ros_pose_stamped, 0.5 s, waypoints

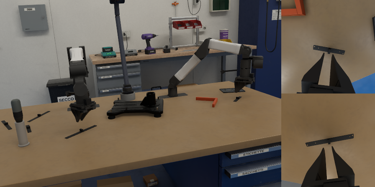R 461 -327 827, 1 1 -100, -59 81 0, 22. L 310 625 816, 0 -2 -100, -62 78 -2, 22. Camera 1686 -300 1251, -94 22 -26, 24 97 -6
right_pose: {position: {x: 0.4607, y: -0.3273, z: 0.8265}, orientation: {x: -0.312, y: 0.950, z: 0.003, w: 0.009}}
right_gripper: {position: 0.0215}
left_pose: {position: {x: 0.3103, y: 0.6249, z: 0.8164}, orientation: {x: 0.330, y: -0.944, z: 0.009, w: 0.002}}
left_gripper: {position: 0.0220}

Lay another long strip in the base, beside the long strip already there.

right_pose: {position: {x: 0.4594, y: -0.3244, z: 0.7795}, orientation: {x: -0.314, y: 0.949, z: 0.004, w: 0.011}}
